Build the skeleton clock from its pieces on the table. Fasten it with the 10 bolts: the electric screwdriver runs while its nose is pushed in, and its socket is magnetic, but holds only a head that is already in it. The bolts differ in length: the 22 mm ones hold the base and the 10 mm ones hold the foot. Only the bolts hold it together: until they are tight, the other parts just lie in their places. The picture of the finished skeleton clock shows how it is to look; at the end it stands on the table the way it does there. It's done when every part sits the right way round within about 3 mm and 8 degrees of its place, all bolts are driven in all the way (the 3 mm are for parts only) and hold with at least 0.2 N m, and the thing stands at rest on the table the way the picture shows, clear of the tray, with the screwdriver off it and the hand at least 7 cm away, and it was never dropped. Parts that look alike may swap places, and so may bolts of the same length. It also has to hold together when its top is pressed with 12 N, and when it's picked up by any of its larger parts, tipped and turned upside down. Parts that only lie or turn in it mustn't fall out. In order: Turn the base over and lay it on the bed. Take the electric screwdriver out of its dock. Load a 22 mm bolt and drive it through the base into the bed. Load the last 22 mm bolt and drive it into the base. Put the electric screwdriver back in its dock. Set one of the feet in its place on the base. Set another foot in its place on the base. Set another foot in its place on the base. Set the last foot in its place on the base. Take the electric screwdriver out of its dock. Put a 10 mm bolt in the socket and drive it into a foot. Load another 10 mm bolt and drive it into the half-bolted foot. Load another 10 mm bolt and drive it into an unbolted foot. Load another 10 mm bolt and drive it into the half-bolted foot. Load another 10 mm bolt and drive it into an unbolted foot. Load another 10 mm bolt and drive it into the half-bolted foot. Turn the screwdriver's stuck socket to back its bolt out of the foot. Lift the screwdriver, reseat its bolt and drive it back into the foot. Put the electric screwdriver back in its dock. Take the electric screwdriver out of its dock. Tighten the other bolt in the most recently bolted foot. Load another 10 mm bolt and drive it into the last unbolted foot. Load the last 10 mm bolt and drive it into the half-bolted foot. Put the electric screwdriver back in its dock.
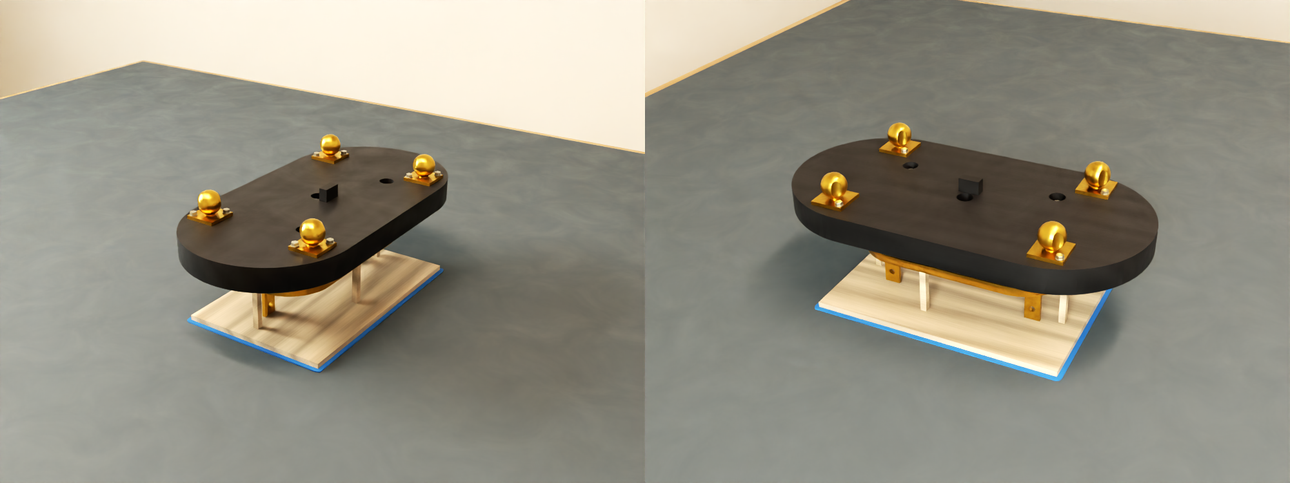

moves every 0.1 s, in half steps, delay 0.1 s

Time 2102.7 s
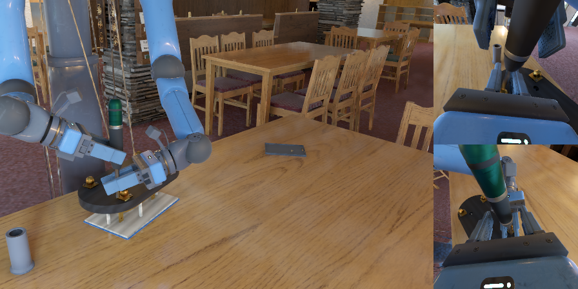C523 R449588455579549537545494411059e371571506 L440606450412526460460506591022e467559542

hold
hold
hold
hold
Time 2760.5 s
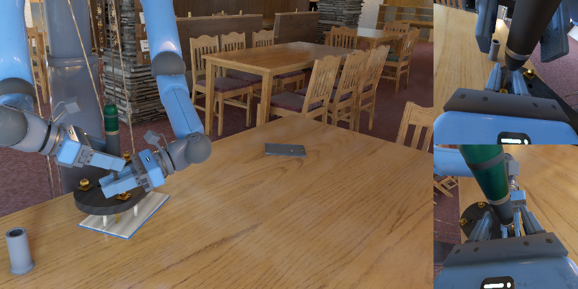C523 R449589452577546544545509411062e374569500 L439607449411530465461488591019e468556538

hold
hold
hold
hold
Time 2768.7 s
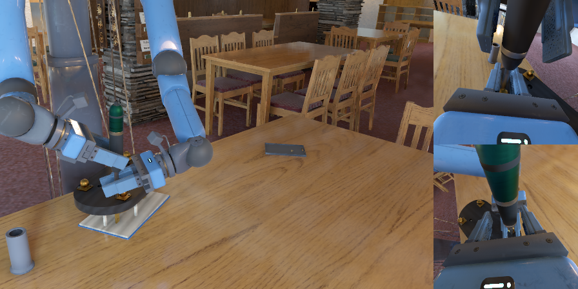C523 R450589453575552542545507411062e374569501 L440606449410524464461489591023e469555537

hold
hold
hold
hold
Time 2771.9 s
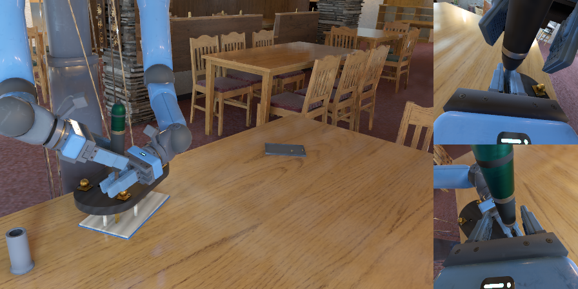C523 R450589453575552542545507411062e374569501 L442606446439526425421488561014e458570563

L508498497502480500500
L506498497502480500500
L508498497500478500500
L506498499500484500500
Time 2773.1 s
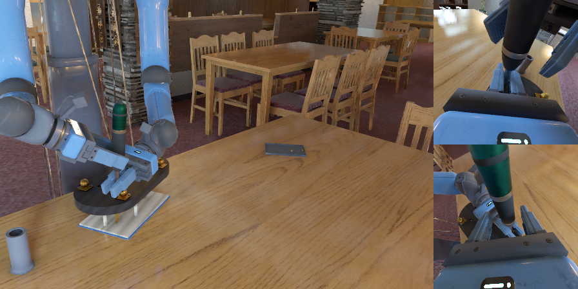C523 R450589453575552542545507411062e374569501 L443606445457527414410488542014e454572571

R501500504496500501500
R501500504496500501500
R501502504496500501500 L500500502500502502500
R501502504496500501500 L494504503500514502500
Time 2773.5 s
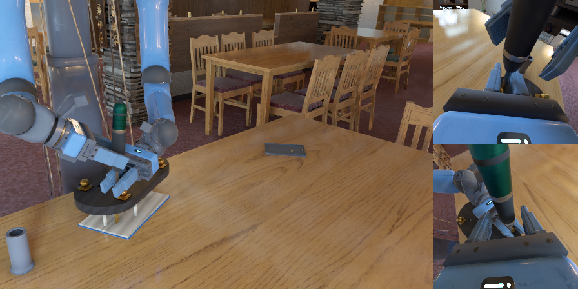C523 R450589453574553541545505411062e374570502 L444606445456527414410488542023e454572572

R500500502496500501500 L492502503498526500500
L493500505496532501500
L493500507496532501500
R500500500 L493498505496532501500
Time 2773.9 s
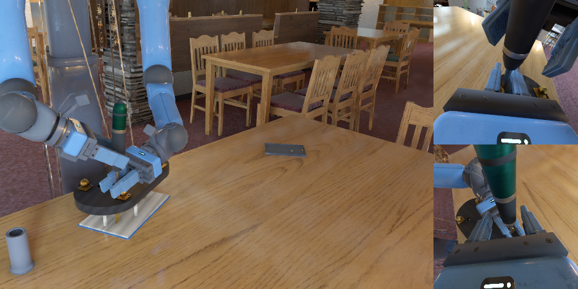C523 R450589454574554539545503411062e374570503 L442606446441525423420489558023e457571566

L493498505496532501500
L493500507496532501500
L493500509496532501500
L493498507496532501500
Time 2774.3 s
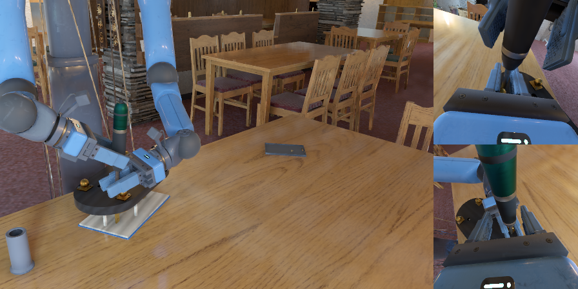C523 R450589454574554539545503411062e374570503 L441606447424522439436491576023e461567556

L495498507498532500500
L495498507498532498500
L495498509496530501500
L497498507498520500500
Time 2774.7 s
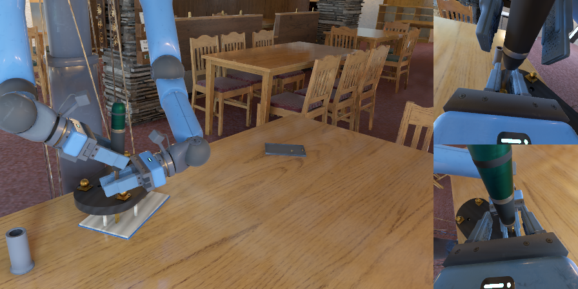C523 R450589454574554539545503411062e374570503 L440606449412520458456493589023e467560543

hold
hold
hold
hold
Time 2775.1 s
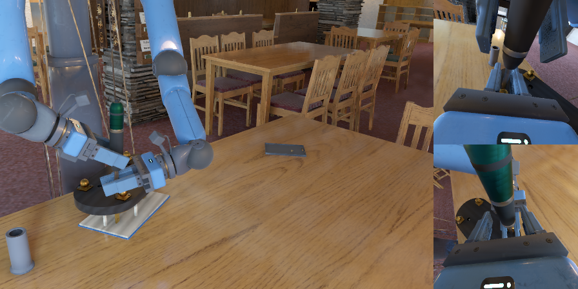C523 R450589454574554539545503411062e374570503 L440606449409520463461494592023e469555537

hold
hold
hold
hold
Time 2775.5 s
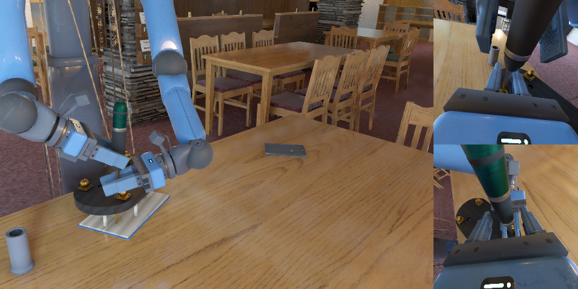C523 R450589454574554539545503411062e374570503 L440606449409520463461494592023e469555537

hold
hold
hold
hold
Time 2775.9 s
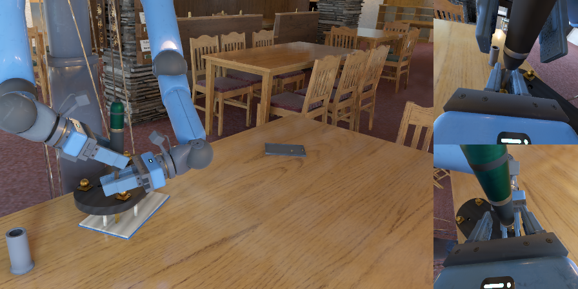C523 R450589454574554539545503411062e374570503 L439606449409520463461494592023e469555537

hold
hold
hold
hold
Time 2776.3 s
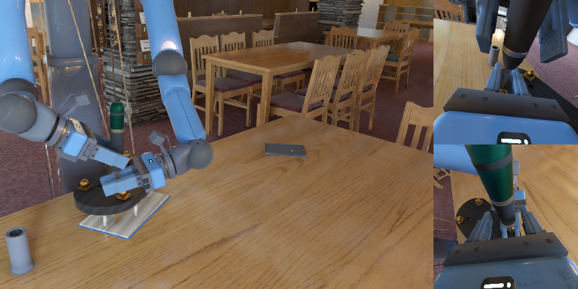C523 R450589454574554539545503411062e374570503 L439606449409520463461494592023e469555537

hold
hold
hold
hold
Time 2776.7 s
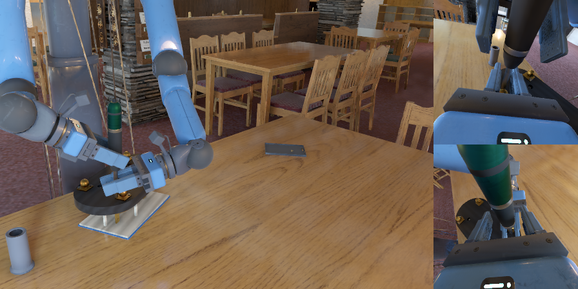C523 R450589454574554539545503411062e374570503 L439606449409520463461494592023e469555537

hold
hold
hold
hold
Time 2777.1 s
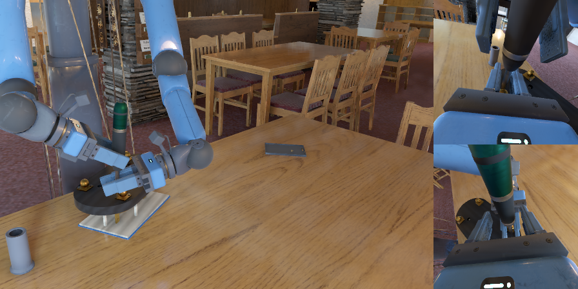C523 R450589454574554539545503411062e374570503 L439606449409520463461494592023e469555537

hold
hold
hold
hold
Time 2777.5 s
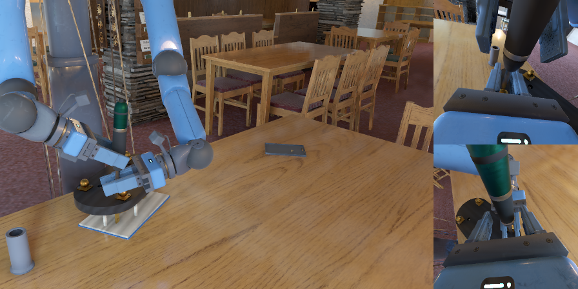C523 R450589454574554539545503411062e374570503 L440606449409520463461494592023e469555537

hold
hold
hold
hold
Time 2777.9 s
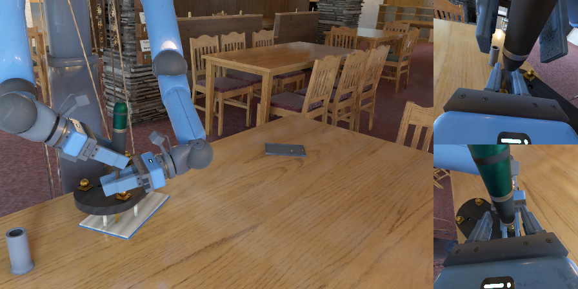C523 R450589454574554539545503411062e374570503 L440606449409520463461494592023e469555537

hold
hold
hold
hold
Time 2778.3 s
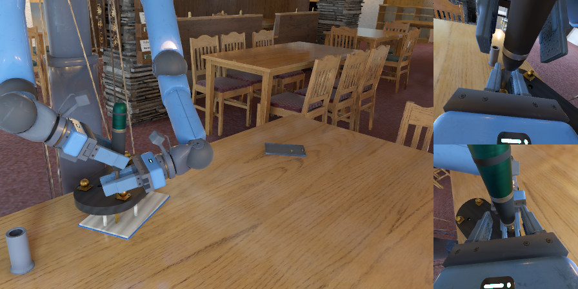C523 R450589454574554539545503411062e374570503 L440606449409520463461494592023e469555537

hold
hold
L500500500498500498500
L502500500496500499477
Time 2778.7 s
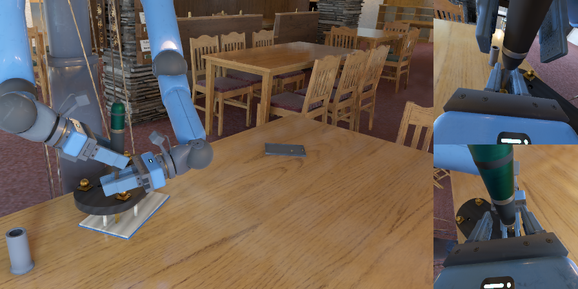C523 R450589454574554539545503411062e374570503 L440606449409520463461494592023e469555537

hold
L500498500500500500500
hold
hold
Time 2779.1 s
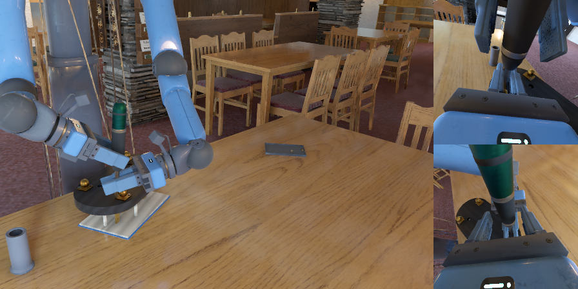C523 R450589454574554539545503411062e374570503 L440606449410520463461495592014e469555537

hold
hold
hold
L502500498500494500500
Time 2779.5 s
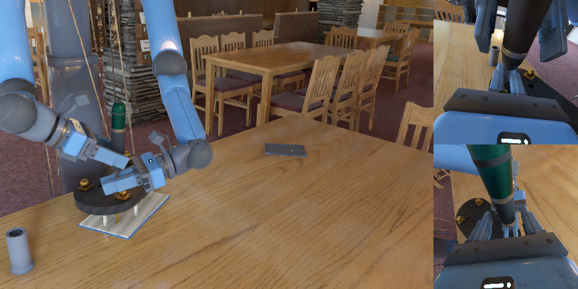C523 R450589454574554539545503411062e374570503 L439606449409520463461495592014e469555537

L503500495500486498500
L503500495500480498500
L505500495498480500500
L505498495498480500500
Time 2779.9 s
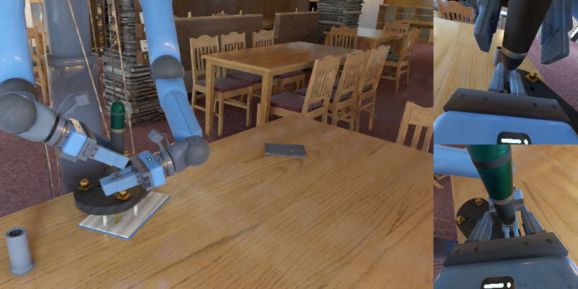C523 R450589454574554539545503411062e374570503 L440606448414521453451495587014e467560543

L505500495500478500500
L505500495500478500500
L507500495500478500500
L507500495500478498500
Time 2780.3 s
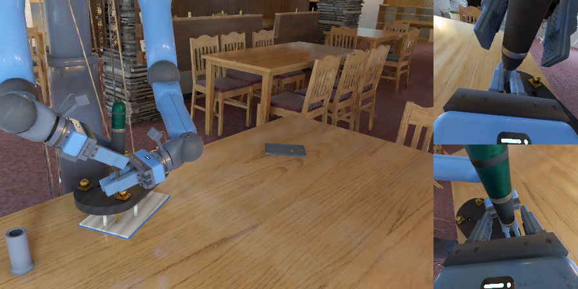C523 R450589454574554539545503411062e374570503 L440606447422520440438494578014e463565552

L507500495500478498500
L507500495500478498500
L508500497500480500500
L508500497500480500500
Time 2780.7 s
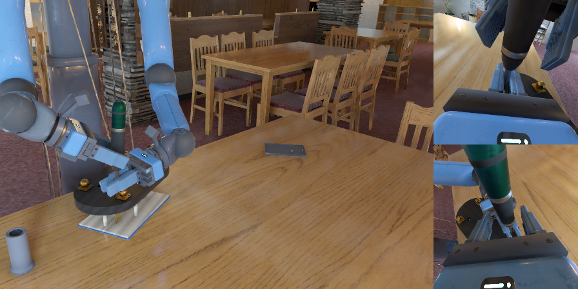C523 R450589454574554539545503411062e374570503 L441606446433520428426494567014e459569560

L508500497500478498500
L508500497500478498500
L508500499500478500500
L508500499500478500500
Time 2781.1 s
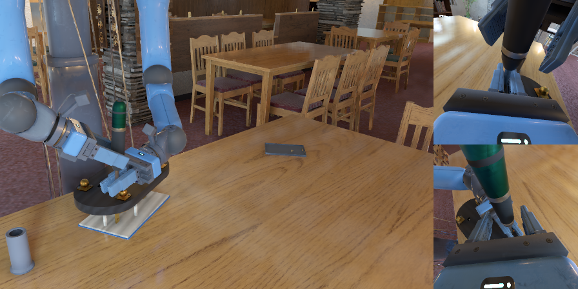C523 R450589454574554539545503411062e374570503 L442606446446520418416494554014e456571567

L508500499502480498500
L506500499502484498500
hold
hold
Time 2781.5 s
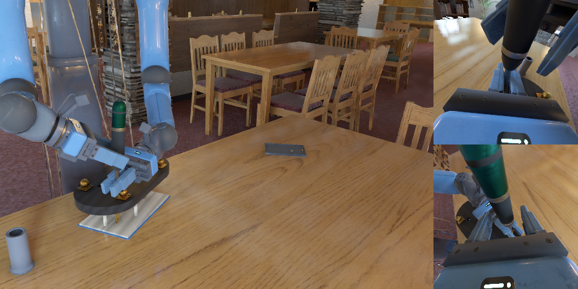C523 R450589454574554539545503411062e374570503 L443606445457521412410494542014e454572572

L502500502500500500500
hold
hold
hold
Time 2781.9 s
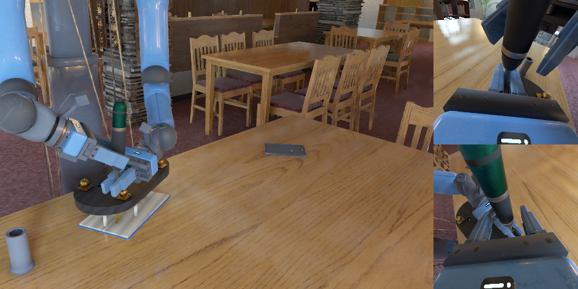C523 R450589454574554539545503411062e374570503 L443606445457521412410493542014e454573572

L502502502500500498514
R500498502498500498500 L502502502500500498509
R498498502495500497500
R498498502495500497500
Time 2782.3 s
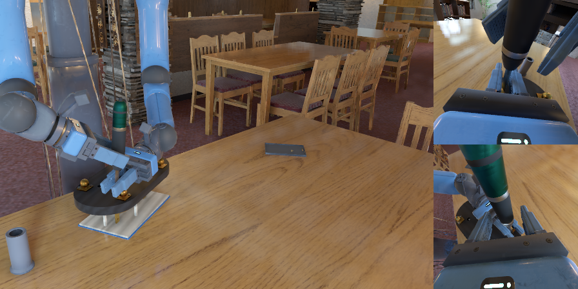C523 R450589454575554539545502411062e374570503 L444606445458521412409494542025e454573572

R499498504495498497500 L500500500500502500500
R497500505495498497500 L496500501500514498500
R496500503495500497500 L492500503500526498500
L490500503498530498500
